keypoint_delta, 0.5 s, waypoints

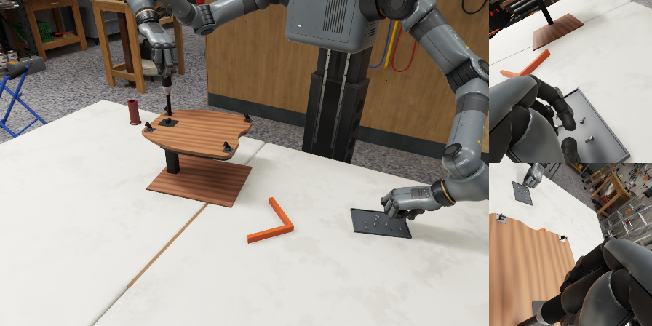R -223 322 996, -2 100 -9, 63 -6 -78, 18, tips 9 28 122, 25 62 124, 6 62 124, -14 43 57. L 426 610 708, -2 97 23, 97 7 -23, 0, tips 17 -35 107, 25 -58 109, 6 -44 75, -13 -41 67. Base. Camera 1406, 1 54 84, 100 -2 0

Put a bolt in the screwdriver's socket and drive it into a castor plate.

R497517498510499494491502517t511535486i498482493m500483491r500500500 L497501499501500499501500499t500500500i500500500m500500499r500500500 B500500500
